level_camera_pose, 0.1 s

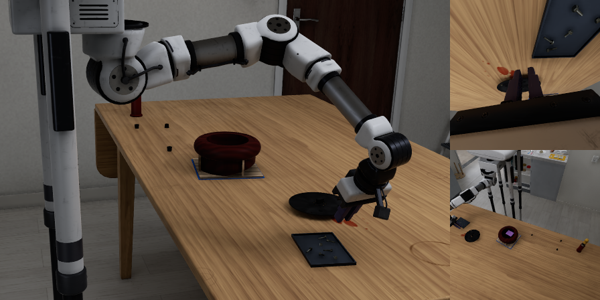R 280 538 1292, -24 83 50, -89 1 -45, 12. Base. Camera 1347, 1 29 96, 100 -3 0
R570635573476583550411501455012 B500500500

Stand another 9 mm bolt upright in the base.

R567634562480578560405501468012
